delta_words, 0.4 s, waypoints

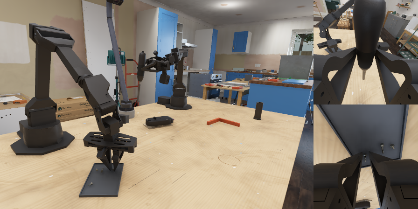R -121 320 502, 4 98 21, -98 -1 19, 12. L -66 34 830, -78 29 -56, -60 -9 79, 32. Camera 337, 1 23 97, 100 -4 0

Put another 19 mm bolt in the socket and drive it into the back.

R up 7 away 1 tipaway 0 L right 0 tipaway 0 close 10
